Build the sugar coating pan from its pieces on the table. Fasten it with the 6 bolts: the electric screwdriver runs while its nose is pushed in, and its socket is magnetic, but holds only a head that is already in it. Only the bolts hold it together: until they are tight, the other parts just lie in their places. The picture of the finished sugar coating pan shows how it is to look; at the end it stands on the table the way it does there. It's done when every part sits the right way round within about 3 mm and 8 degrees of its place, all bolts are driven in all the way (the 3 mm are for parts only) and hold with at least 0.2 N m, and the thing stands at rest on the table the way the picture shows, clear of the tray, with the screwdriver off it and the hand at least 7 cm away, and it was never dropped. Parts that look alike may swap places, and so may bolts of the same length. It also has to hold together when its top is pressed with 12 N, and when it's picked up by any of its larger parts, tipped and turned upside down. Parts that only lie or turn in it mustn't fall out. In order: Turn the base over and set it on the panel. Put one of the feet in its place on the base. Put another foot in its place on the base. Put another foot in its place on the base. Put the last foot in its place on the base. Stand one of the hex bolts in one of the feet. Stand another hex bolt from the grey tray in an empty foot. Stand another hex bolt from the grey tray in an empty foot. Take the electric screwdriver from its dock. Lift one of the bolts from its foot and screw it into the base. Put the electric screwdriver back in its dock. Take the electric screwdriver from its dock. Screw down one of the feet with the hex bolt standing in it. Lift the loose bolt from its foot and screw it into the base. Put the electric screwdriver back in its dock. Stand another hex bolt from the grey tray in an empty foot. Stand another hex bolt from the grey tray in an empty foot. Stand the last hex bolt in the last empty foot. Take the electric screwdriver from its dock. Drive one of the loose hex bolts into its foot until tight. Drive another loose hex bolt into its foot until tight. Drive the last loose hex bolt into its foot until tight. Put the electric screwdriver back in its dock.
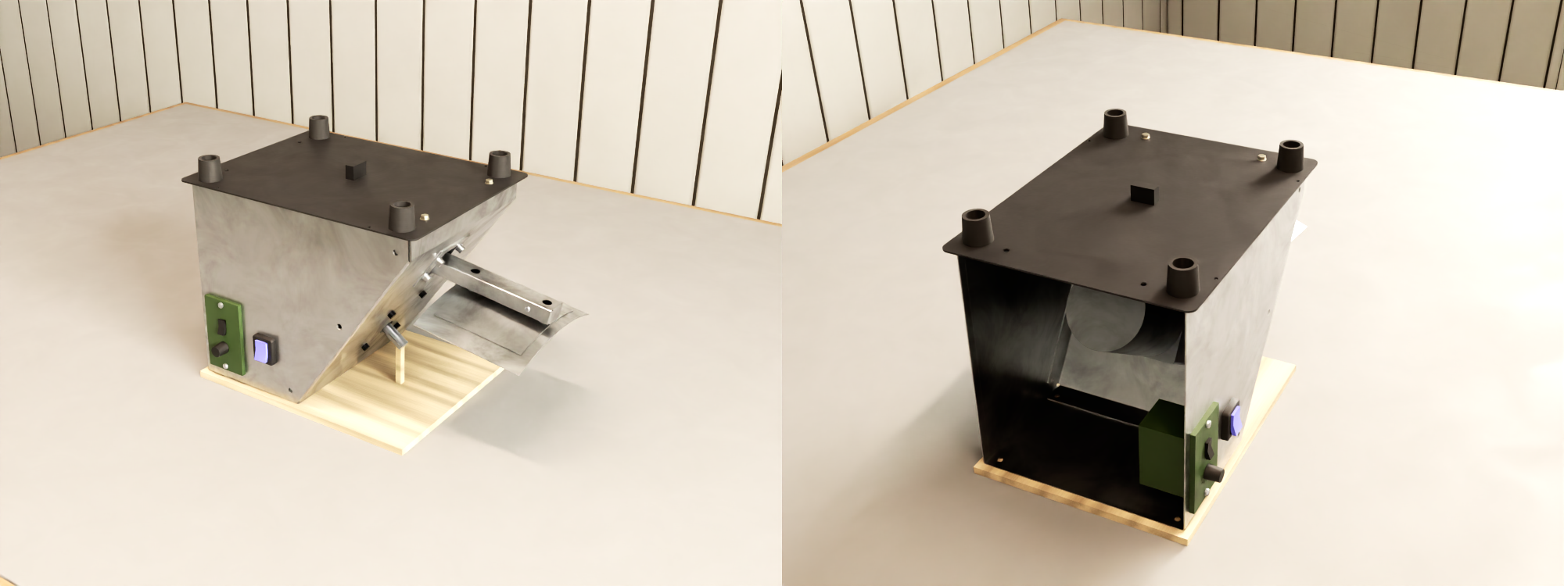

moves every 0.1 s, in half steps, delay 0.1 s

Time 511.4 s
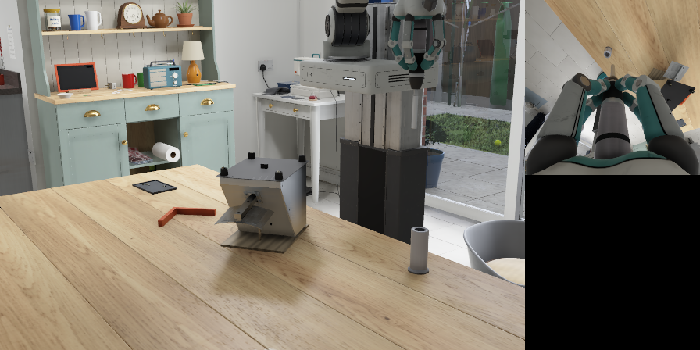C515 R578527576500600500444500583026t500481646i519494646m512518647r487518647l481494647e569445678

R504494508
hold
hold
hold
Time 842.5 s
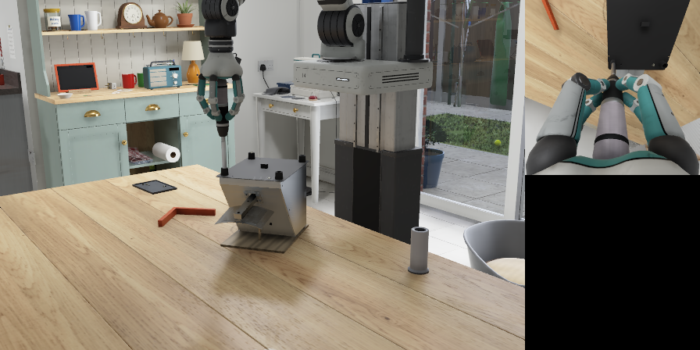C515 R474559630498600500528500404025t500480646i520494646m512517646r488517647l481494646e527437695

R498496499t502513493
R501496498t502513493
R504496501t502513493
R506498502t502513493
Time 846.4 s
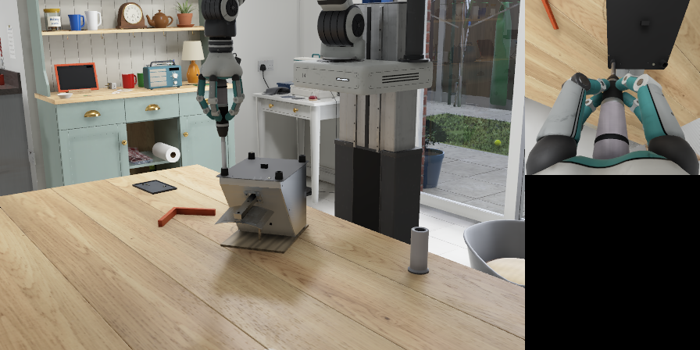C515 R474559629498600500528500404025t500480646i520494646m512517646r488517647l481494646e527437695

Rt502513493
Rt502513493
Rt502513493
Rt502513493
Rt502513493
Rt502513493i474512482
Rt502513493
Rt502513493
Rt502513493
Rt502513493
Rt502513493
Rt502513493
Rt502513493
Rt502513493
Rt502513493
Rt502513493
Rt502513493
Rt502513493
Rt502513493
Rt502513493
Rt502513493
Rt502513493
Rt502514493
Rt502514493
Rt502513493
Rt502514493
Rt502514493
Rt502514493
Rt502514493l529510479
Rt502514493
Rt502514493
Rt502514492
Rt502514492
Rt502514492
Rt502514493
Rt502514493
Rt502514493
Rt502514492
Rt502514492
Rt502514492
Rt502514493
Rt502514493
Rt502514492
Rt502514492
Rt502514492
Rt502514492
Rt502514492
Rt502514492
Rt502514492
R501490503t502514492
R501480503t502514492
R501472503t502514492
R502472504t502514492
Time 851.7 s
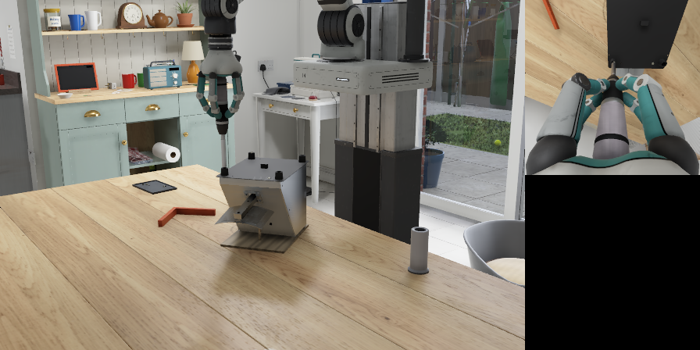C515 R474557629498600500528500404025t500480646i520494646m512517646r488517647l481494646e527436695

R500480500t502514492
R496490495t502514492
R495496489t502514492
R496498488t502514492
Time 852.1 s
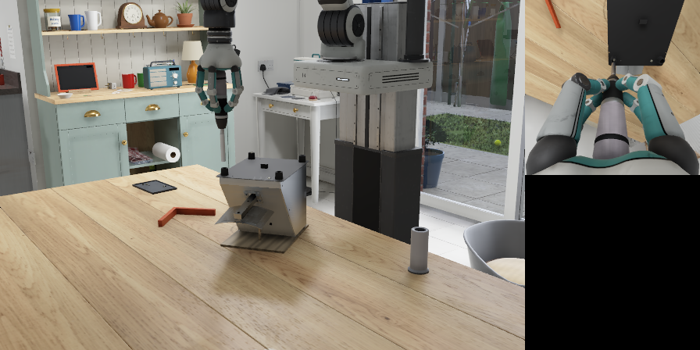C515 R473554628498600500528500404025t500480646i520494646m512517646r488517647l481494646e528436696

R496496488t502514492
R497496493t502514492
R499496497t502514492
R500496500t502514492
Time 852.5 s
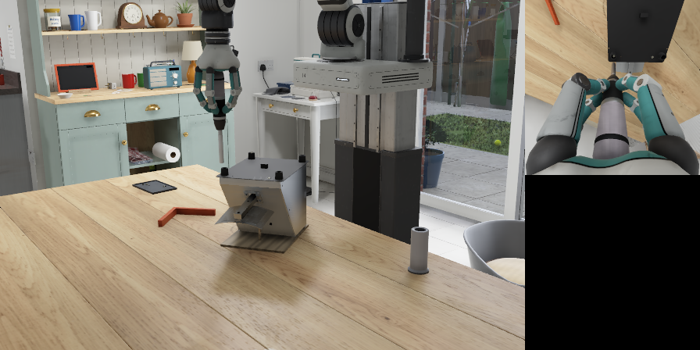C515 R473554625498600500528500404025t500480646i520494646m512517646r488517647l481494646e527437694

Rt502514492
Rt502514492
Rt502514492
Rt502514492
Rt502514492
Rt502514492
Rt502514492
Rt502514492
Rt502514492
Rt502514492
Rt502514492
Rt502514492
Rt502514492
Rt502514492
Rt502514492
Rt502514492
Rt502514492
Rt502514492
Rt502514492
Rt502514492
Rt502514492
Rt502514492
Rt502514492l529509479
Rt502514492
Rt502514492
Rt502514492
Rt502514492
Rt502514492
Rt502514492
Rt502514492
Rt502514492
Rt502514492
Rt502514492
Rt502514492
Rt502514492l528510479
Rt502514492
Rt502514492
Rt502514492
Rt502514492
Rt502514492
Rt502514492
Rt502514492
Rt502514492
Rt502514492
Rt502514492
Rt502514492
Rt502514492
Rt502514492
Rt502514492
Rt502514492
Rt502514492
Rt502514492
Rt502514492
Rt502514492
Rt502514492
Rt502514492
Rt502514492
Rt502514492
Rt502514492
Rt502514492
Rt502514492
Rt502514492
Rt502514492
Rt502514492
Rt502514492
Rt502514492
Rt502514492
Rt502514492
Rt502514492
Rt502514492
Rt502514492m483474478
Rt502514492
Rt502514492
Rt502514492
Rt502514492
Rt502514492
Rt502514492
Rt502514492
Rt502514492
Rt502514492
Rt502514492
Rt502514492
Rt502514492
R505500513t502514492
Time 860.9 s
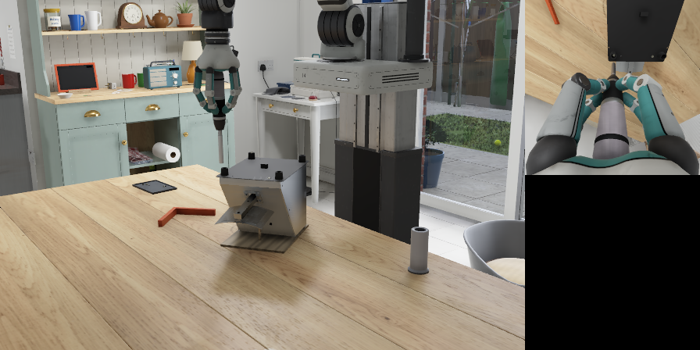C515 R473554625498600500528500404025t500480646i520494646m512517646r488517647l481494646e527437694

R511506527t502514492
R510510528499502502500t502514492
R506510519t502514492
R503508509500500500500t502514492
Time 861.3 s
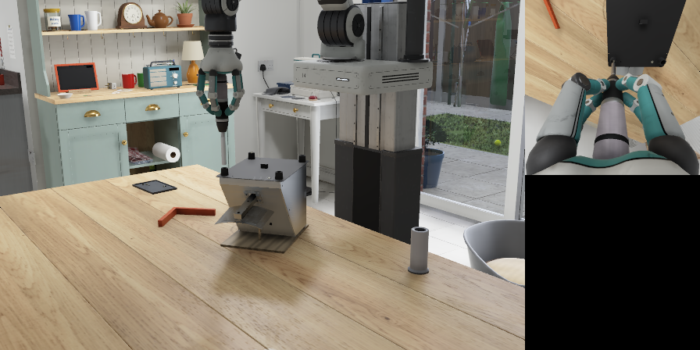C515 R474556629497600499527500404025t500480646i520494646m512517646r488517647l481494646e528436696

Rt502514492
Rt502514492m483473478
Rt502514492
Rt502514492
Rt502514492
Rt502514492l528509480
Rt502514492
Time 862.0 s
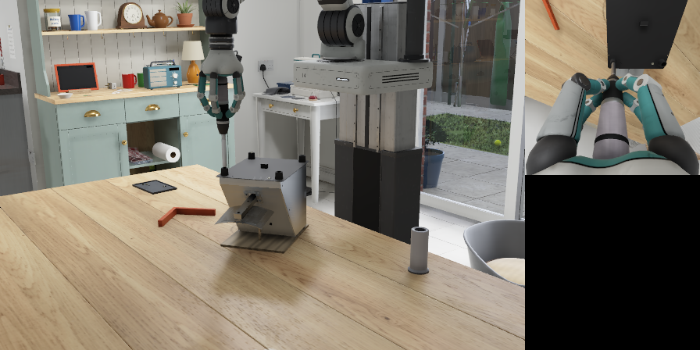C515 R474558629498600499527500404025t500480646i520494646m512517646r488517647l481494646e528436696

Rt502514492
Rt502514492r513484488
R501498503t502514492
Rt502514492
R501500503t502514492
R501500503t502514492
Rt502514492
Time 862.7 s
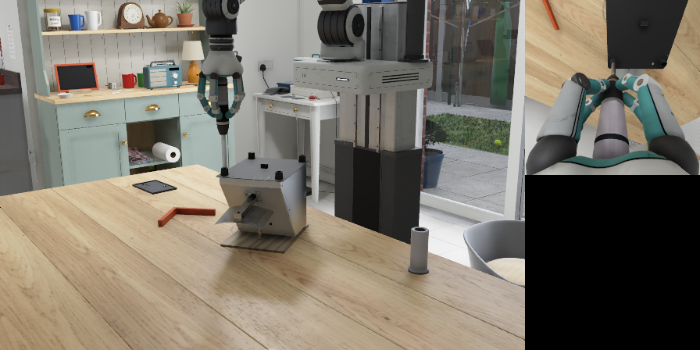C515 R474558629498600499527500404025t500480646i520494646m512517646r488517646l481494646e528436695

R501498503t502514492
Rt502514492
Rt502514492
Rt502514492
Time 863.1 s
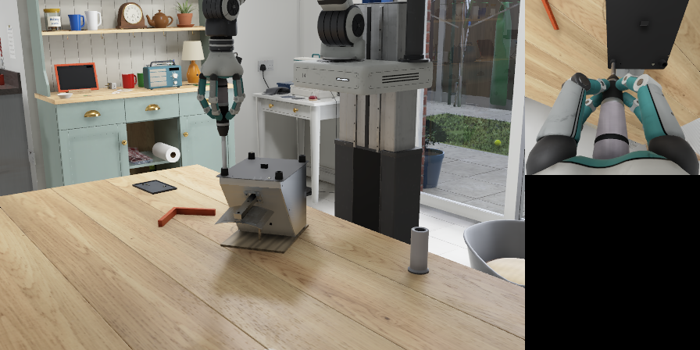C515 R474559629498600499527500404025t500480646i520494646m512517646r488517646l481494646e527437695

Rt502514492
Rt502514492
Rt502514492
Rt502514492
Rt502514492
Rt502514492
Rt502514492
R502500504t502514492
Rt502514492
R501502503t502514492l528510480
R501502503t502514492
R501502503t502514492
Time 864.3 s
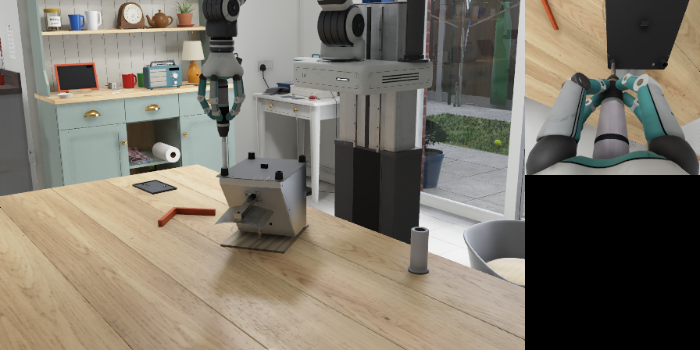C515 R474559629498600499527500404025t500480646i520494646m512517646r488517646l481494646e527437695

Rt502514492i475512482
R501500503t502514492i475512483
Rt502514492
R501502503t502514492
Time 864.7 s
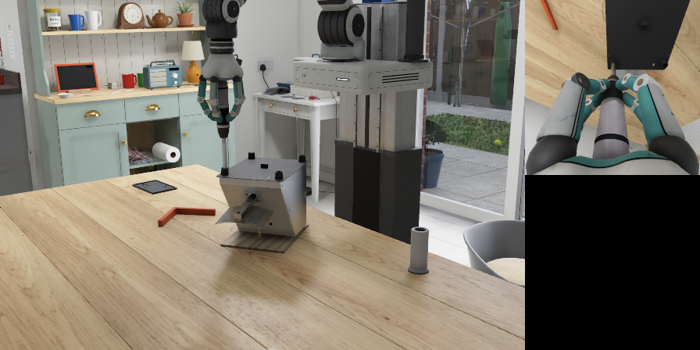C515 R474560629498600499527500404025t500480646i520494646m512517646r488517646l481494646e527437694

Rt502514492
Rt502514492r513484489
Rt502514492
Rt502514492
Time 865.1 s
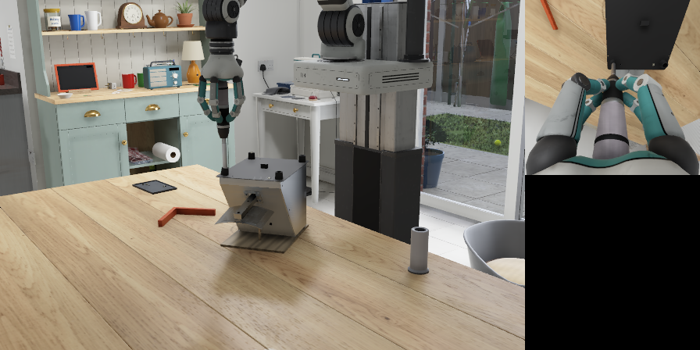C515 R474560629498600500527500404025t500480646i520494646m512517646r488517646l481494646e527437694

Rt502514492
Rt502514492
Rt502514492
Rt502514492
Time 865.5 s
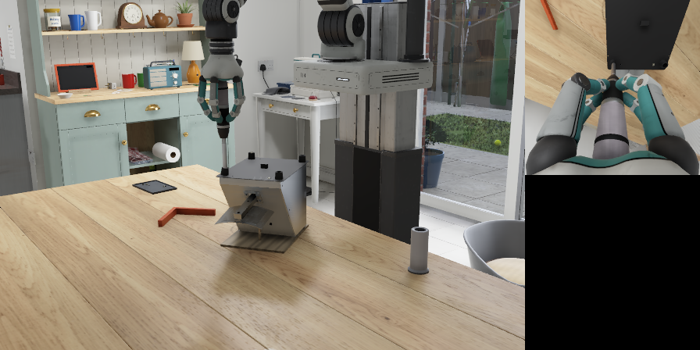C515 R474560629498600500527500404025t500480646i520494646m512517646r488517646l481494646e527437694

Rt502514492
Rt502514492
Rt502514492m484473478
Rt502514492
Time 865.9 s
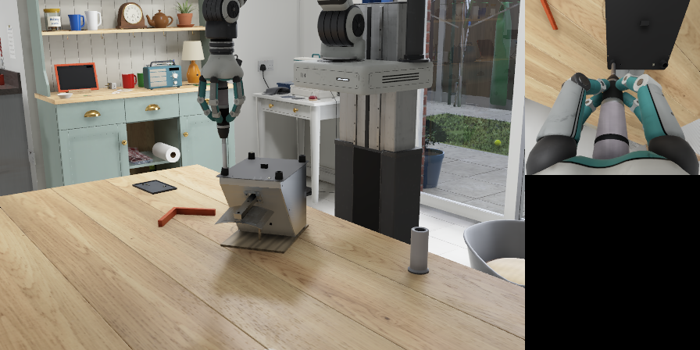C515 R474560629498600500527500404025t500480646i520494646m512517646r488517646l481494646e527437694

Rt502514492
Rt502514492
Rt502514492m483473478
Rt502514492
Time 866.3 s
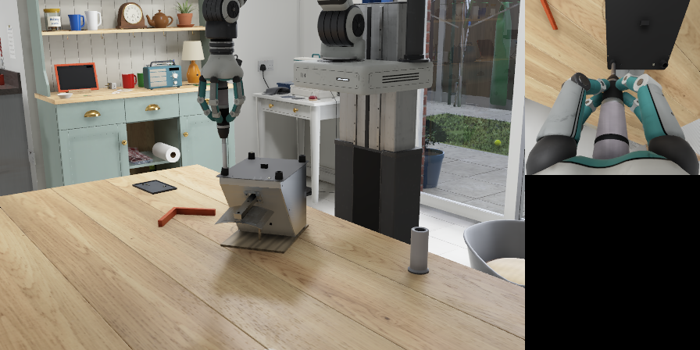C515 R474560629498600500527500404025t500480646i520494646m512517646r488517646l481495646e527437694

Rt502514492
Rt502514492
Rt502514492
Rt502514492
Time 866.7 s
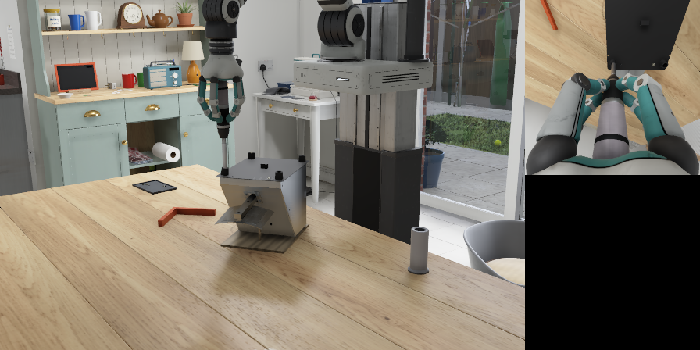C515 R474560629498600499527500404025t500480646i520494646m512517646r488517646l481494646e527437694

Rt502514492
Rt502514492
Rt502514492l528509480
Rt502514492
Rt502514492
Rt502514492
Rt502514492
Rt502514492
Rt502514492
Rt502514492
Rt502514492
Rt502514492
Rt502514492
Rt502514492
Rt502514492
Rt502514492r512484489
Rt502514492
Rt502514492
Rt502514492
Rt502514492
Rt502514492
Rt502514492
Rt502514492
Rt502514492
Rt502514492
Rt502514492
Rt502514492
Rt502514492
Rt502514492
Rt502514492
Rt502514492
Rt502514492
Rt502514492
Rt502514492
Rt502514492
Rt502514492
Rt502514492
Rt502514492
Rt502514492
Rt502514492
Rt502514492
Rt502514492
Rt502514492
Rt502514492
Rt502514492
Rt502514492m483474478
Rt502514492
Rt502514492
Rt502514492
Rt502514492
Rt502514492
Rt502514492
Rt502514492
Rt502514492
Rt502514492
Rt502514492
Rt502514492i475512482
Rt502514492
Rt502514492
Rt502514492
R502500504t502514492
R499498504t502514492
Rt502514492
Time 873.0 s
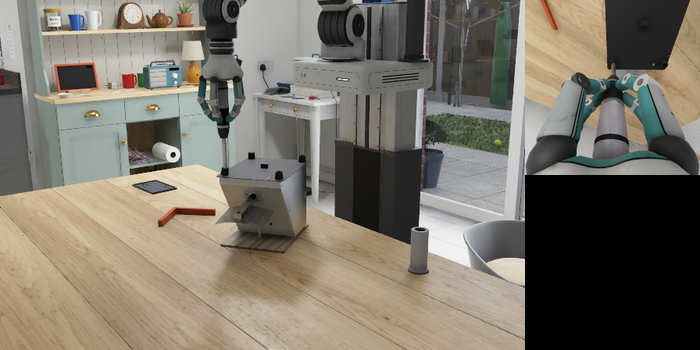C515 R475560629498600499527500404025t500480646i520494646m512517646r488517646l481494646e527437694

Rt502514492
R498498503t502514492
Rt502514492
Rt502514492
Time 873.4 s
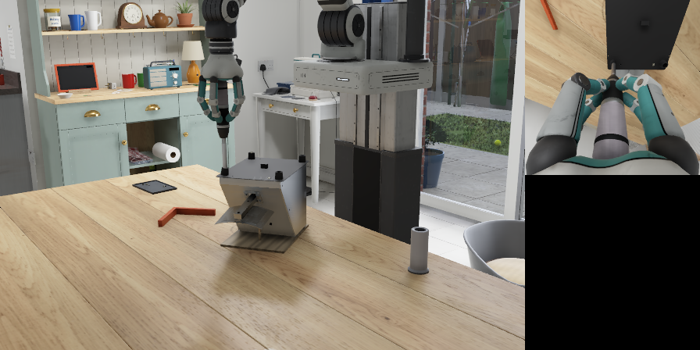C515 R474560629498600499527500404025t500480646i520494646m512517646r488517646l481494646e527437694

Rt502514492i474512481r513484489
Rt502514492m484473478
Rt502514492
Rt502514492i474512482
Rt502514492l527510480
Rt502514492
Rt502514492
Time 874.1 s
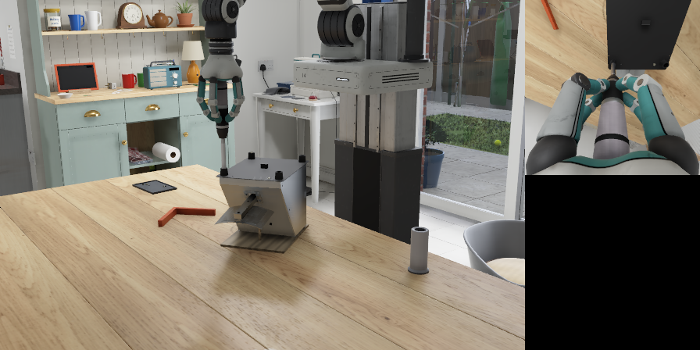C515 R474560629498600499527500404025t500480646i520494646m512517646r488517646l481494646e527437694

Rt502514492
Rt502514492
Rt502514492
Rt502514492
R502498504t502514492
Rt502514492i474511482
R501500503t502514492
Rt502514492
Rt502514492
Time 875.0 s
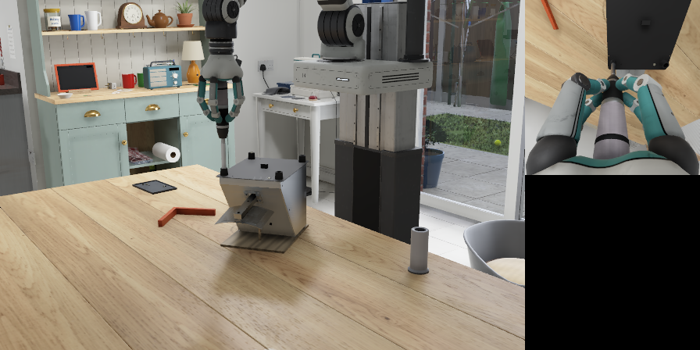C515 R474560629498600499527500404025t500480646i520494646m512517646r488517646l481494646e527437694

Rt502514492
R501498503t502514492
Rt502514492
Rt502514493
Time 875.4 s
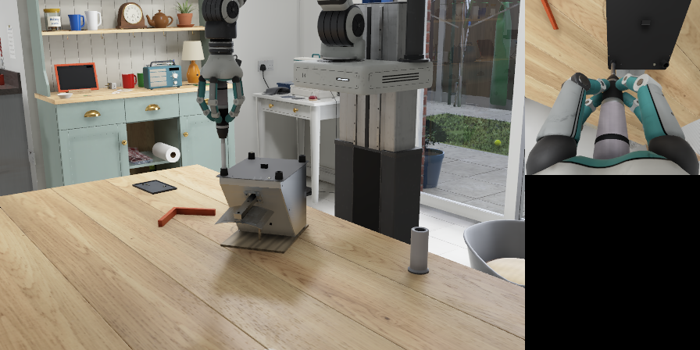C515 R474560629498600500527500404025t500480646i520494646m512517646r488517646l481494646e527437694

Rt502514492
Rt502514492
Rt502514492
Rt502514492
Rt502514492
Rt502514492
Rt502514492
Rt502514492
Rt502514492
Rt502514492
Rt502514492
Rt502514492
Rt502514492
Rt502514492
Rt502514492
Rt502514492
Rt502514493
Rt502514493
Rt502514492
Rt502514492
Rt502514492r514484489
Rt502514492
Rt502514492
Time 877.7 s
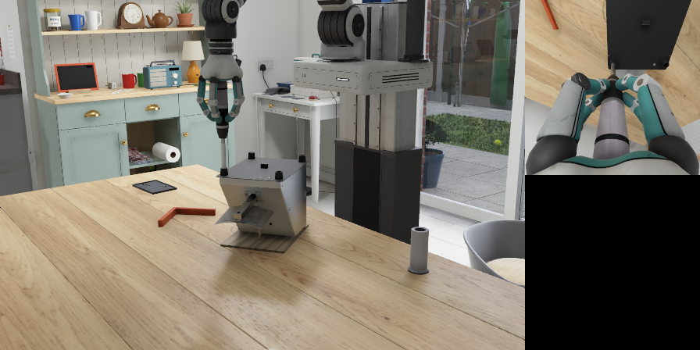C515 R474560629498600500527500404025t500480646i520494646m512517646r488517647l481494646e527437694

Rt502514492
Rt502514492
Rt502514492
Rt502514492
Rt502514492
Rt502514492
Rt502514492
Rt502514492
Rt502514492
Rt502514492
Rt502514492i475512482r513484488
Rt502514492
Rt502514492
Rt502514492
Rt502514492
Rt502514492
Rt502514492
Rt502514492
Rt502514492
Rt502514492
Rt502514492
Rt502514492
Rt502514492
Rt502514492
Rt502514492
Rt502514492
Rt502514492
Rt502514492
Rt502514492
Rt502514492
Rt502514492
Rt502514492
Rt502514492
Rt502514492
Rt502514492
Rt502514492
Rt502514492l528509480
Rt502514492
Rt502514492
Rt502514492
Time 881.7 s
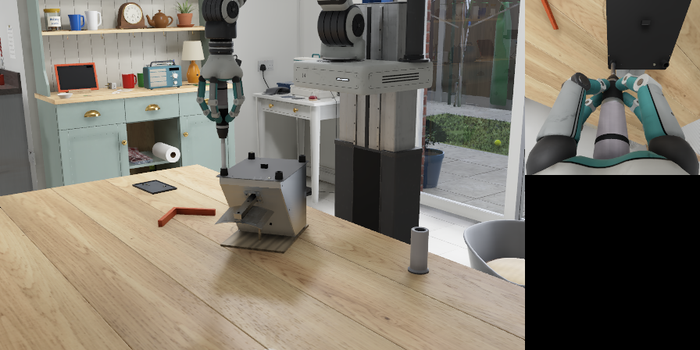C515 R474560629498600499527500404025t500480646i520494646m512517646r488517646l481494646e527437694

Rt502514492
Rt502514492
Rt502514492
Rt502514492
Rt502514492
Rt502514492
Rt502514492
Rt502514492
Rt502514492
Rt502514492
Rt502514492
Rt502514492
Rt502514492
Rt502514492
Rt502514492
Rt502514492
R502494504t502514492
R502492504t502514492
R501490503t502514493i474512482
R499492502t502514492
Rt502514492
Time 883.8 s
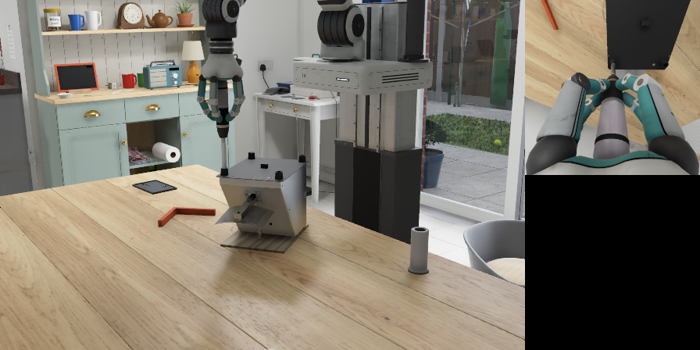C515 R474560629498600500527500404025t500480646i520494646m512517646r488517646l481494646e527437695

Rt502514492
Rt502514492
Rt502514492
Rt502514492
Rt502514492
Rt502514492
Rt502514492
Rt502514492
Rt502514492
Rt502514492
R498498503t502514492
R498500503t502514492
R498500503t502514492
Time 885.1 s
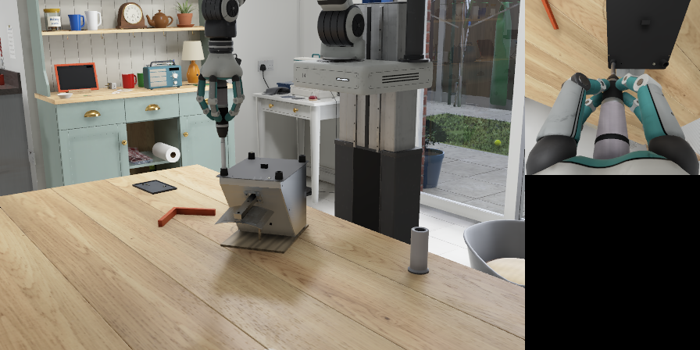C515 R474560629498600499527500404025t500480646i520494646m512517646r488517646l481494646e527437694

R501500503t502514492
R501500503t502514492
Rt502514492
Rt502514492
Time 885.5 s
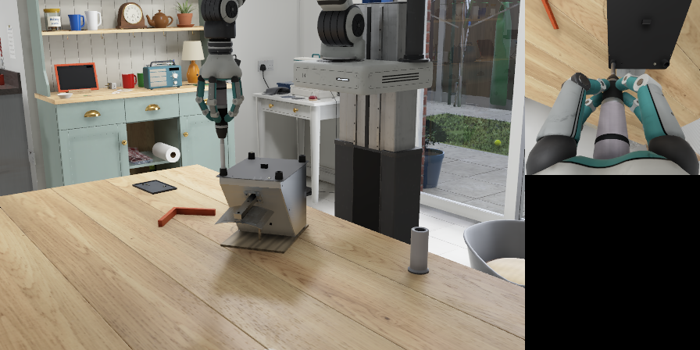C515 R473560629498600499527500404025t500480646i520494646m512517646r488517646l481494646e527437694

Rt502514492
Rt502514493m484473479
Rt502514493
Rt502514492
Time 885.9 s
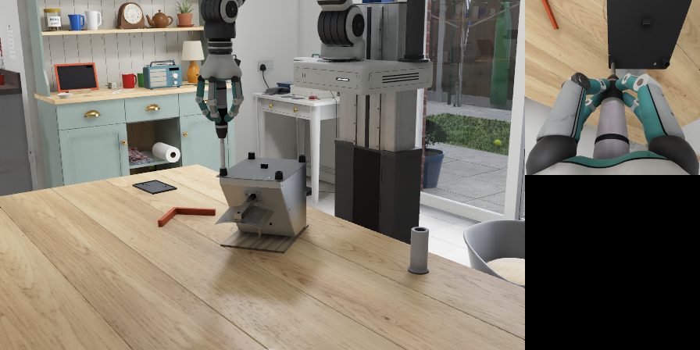C515 R473560629498600500527500404025t500480646i520494646m512517646r488517646l481494646e526437694

Rt502514492
Rt502514492r512484489
Rt502514492
Rt502514492
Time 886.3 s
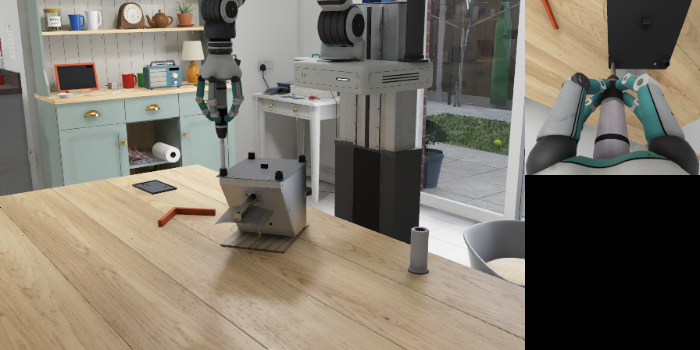C515 R473560629498600500527500404025t500480646i520494646m512517646r488517646l481494646e526437694

Rt502514492
Rt502514492
Rt502514492
R504498505t502514492
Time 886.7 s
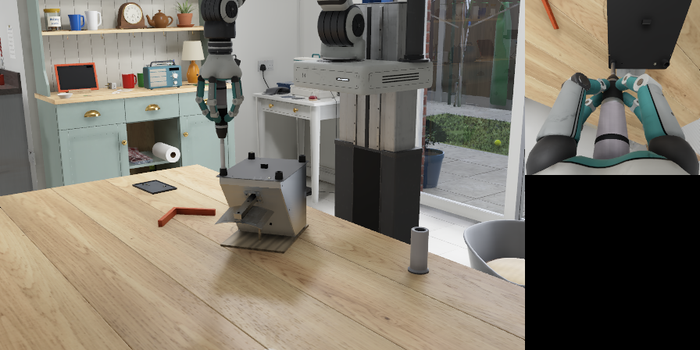C515 R473560629498600500527500404025t500480646i520494646m512517646r488517646l481494646e526437694

R504498508t502514493r513484489l527510481
Rt502514493
R501496506t502514493
R498496503t502514492
